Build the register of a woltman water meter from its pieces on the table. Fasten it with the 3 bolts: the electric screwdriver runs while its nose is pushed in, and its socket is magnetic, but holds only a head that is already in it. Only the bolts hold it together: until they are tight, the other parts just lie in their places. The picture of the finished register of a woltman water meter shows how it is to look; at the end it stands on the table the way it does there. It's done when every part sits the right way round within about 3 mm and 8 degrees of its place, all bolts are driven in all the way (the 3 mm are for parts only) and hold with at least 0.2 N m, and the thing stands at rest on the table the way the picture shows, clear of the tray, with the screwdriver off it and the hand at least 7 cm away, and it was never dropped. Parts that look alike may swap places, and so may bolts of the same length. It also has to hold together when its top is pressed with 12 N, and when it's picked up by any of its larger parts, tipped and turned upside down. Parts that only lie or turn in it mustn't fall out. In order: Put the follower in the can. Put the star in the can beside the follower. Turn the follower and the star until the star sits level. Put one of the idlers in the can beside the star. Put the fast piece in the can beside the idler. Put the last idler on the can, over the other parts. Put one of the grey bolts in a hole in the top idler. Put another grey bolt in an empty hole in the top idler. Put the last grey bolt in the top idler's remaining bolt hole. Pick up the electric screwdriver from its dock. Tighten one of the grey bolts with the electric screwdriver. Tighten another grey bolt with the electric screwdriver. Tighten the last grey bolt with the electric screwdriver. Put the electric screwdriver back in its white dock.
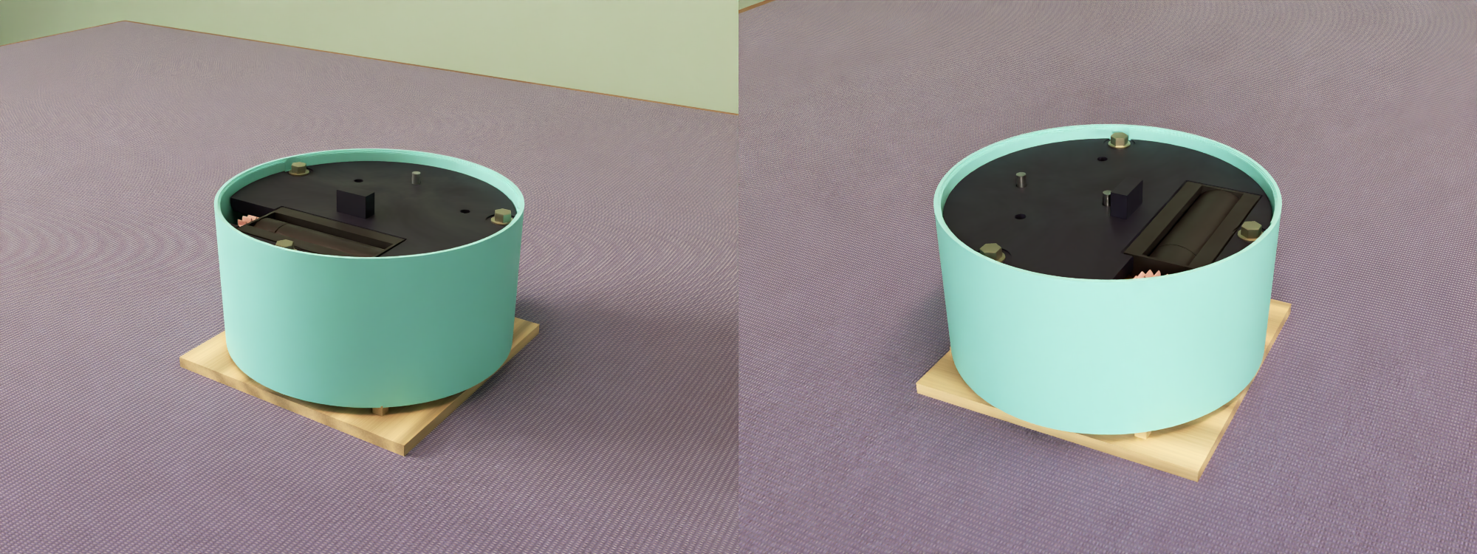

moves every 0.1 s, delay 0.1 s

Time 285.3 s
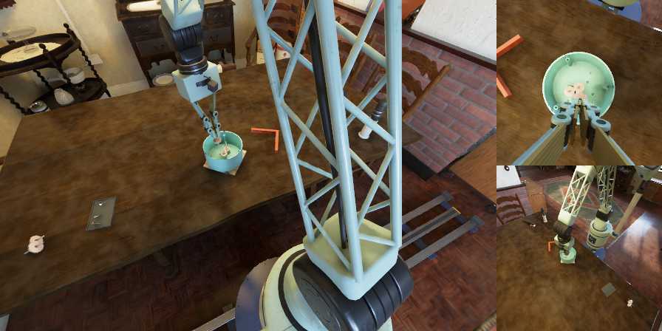C553 R465635393512599492425504434003e496461334

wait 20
R500501500500499500500
R500503500
R501508500500498500500
R501513500500498500500
R500516500500498500500
R498517500
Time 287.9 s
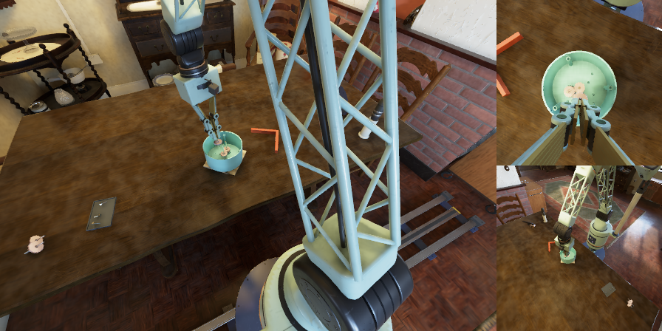C553 R466638393512599492427504432003e495462336

R498516500
R499514499
R499510499
R499505499
R500502500
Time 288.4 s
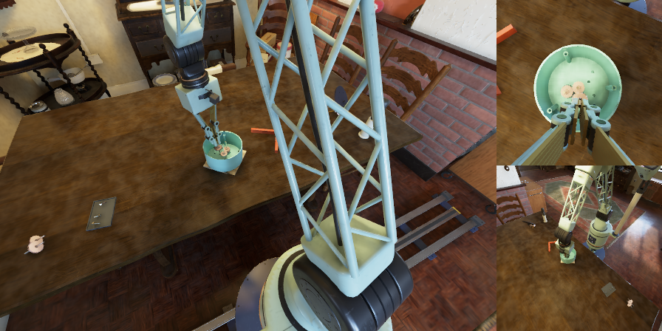C553 R465646393513599493427504431003e492466341

hold
hold
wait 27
R500501499
hold
R500502499
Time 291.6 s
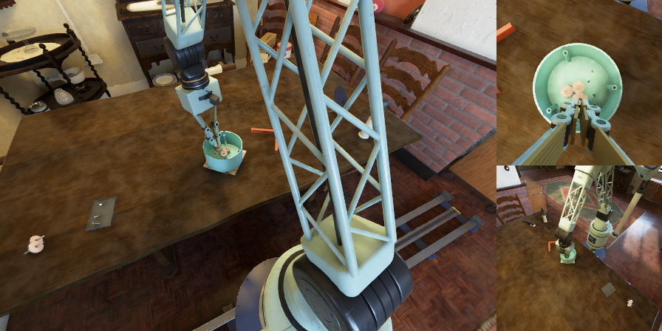C553 R465646393512599493427504431003e492466341

R500502500
R500503500
R499503500
R499503499
R500502500
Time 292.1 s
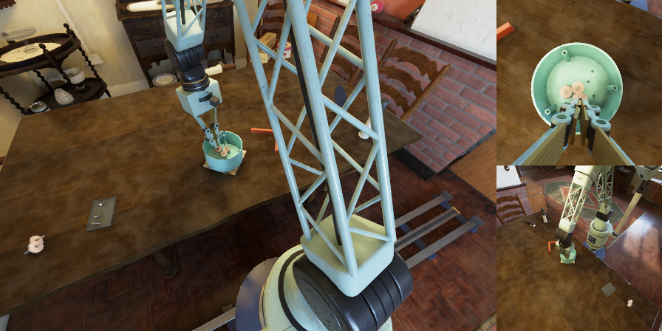C553 R465648393513599493427504431003e491467341

R500502500
R500503500
R500503500
R500500500
hold
hold
